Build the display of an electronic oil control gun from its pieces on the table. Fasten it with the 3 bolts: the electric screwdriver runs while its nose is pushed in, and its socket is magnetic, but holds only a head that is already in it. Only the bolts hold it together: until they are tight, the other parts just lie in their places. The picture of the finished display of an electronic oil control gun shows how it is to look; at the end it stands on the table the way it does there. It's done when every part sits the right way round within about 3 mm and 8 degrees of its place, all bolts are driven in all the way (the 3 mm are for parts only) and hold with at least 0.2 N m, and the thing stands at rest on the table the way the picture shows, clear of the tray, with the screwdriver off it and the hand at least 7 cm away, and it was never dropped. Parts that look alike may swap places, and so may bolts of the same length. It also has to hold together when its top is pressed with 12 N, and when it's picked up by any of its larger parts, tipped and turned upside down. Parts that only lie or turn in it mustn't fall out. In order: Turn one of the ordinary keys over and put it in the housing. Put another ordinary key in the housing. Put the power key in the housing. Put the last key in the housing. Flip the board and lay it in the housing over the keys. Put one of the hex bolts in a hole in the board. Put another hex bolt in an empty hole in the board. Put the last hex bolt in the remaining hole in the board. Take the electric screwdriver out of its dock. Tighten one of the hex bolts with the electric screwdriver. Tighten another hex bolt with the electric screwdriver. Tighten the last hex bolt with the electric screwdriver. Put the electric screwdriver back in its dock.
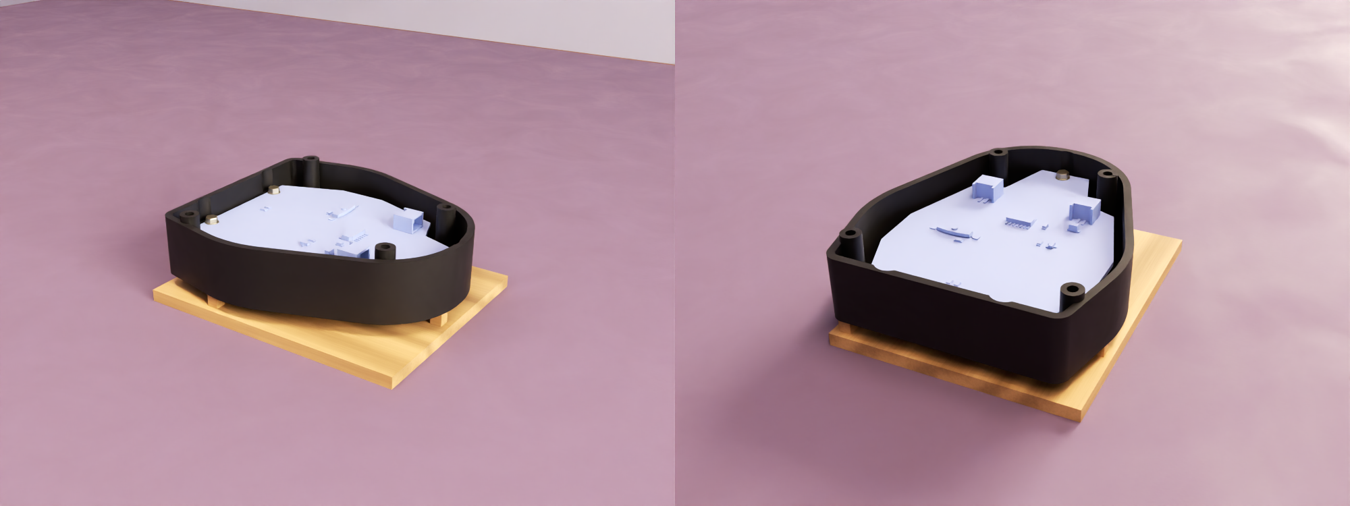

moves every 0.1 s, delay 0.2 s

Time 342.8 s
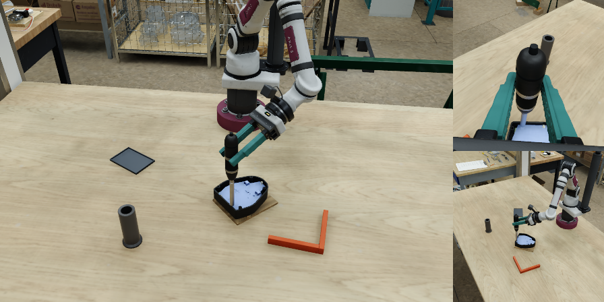C537 R504653442426547452446500584031

hold
hold
hold
hold
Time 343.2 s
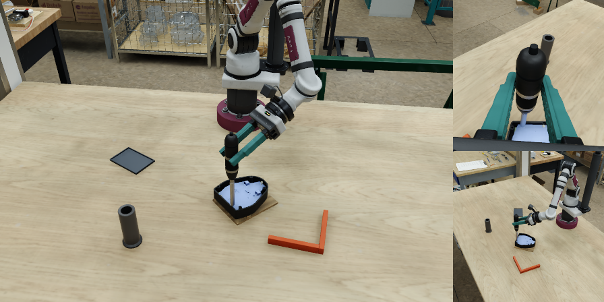C537 R504653442426547452446500584031

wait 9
R500501500
R499502500
hold
R500503500
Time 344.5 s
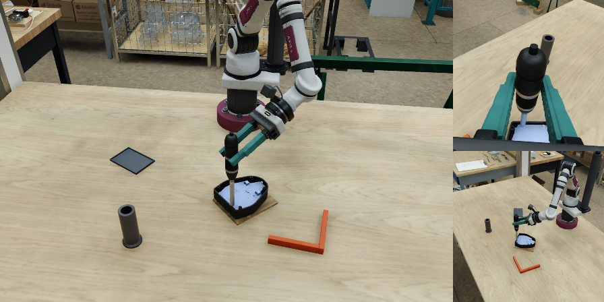C537 R504653442426547452446500584031

hold
hold
R500503500
hold
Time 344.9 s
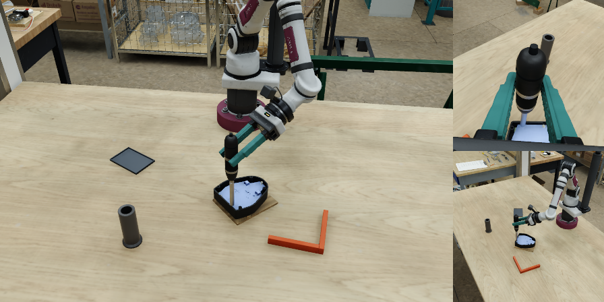C537 R504653442426547452446500584031

hold
R500502500
R500503500
hold
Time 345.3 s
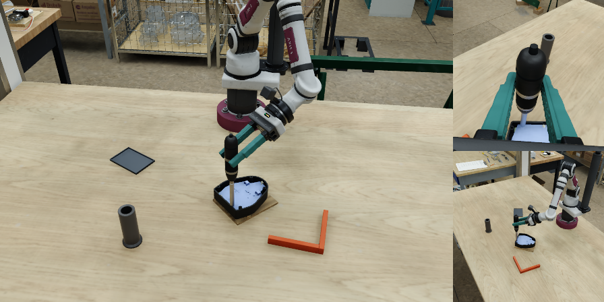C537 R504654442426547452446500584031

hold
R500503500
hold
hold
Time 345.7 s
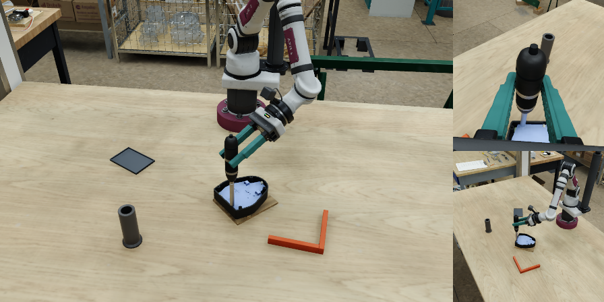C537 R504654442426547452446500584031

hold
R500503500
hold
R500503500
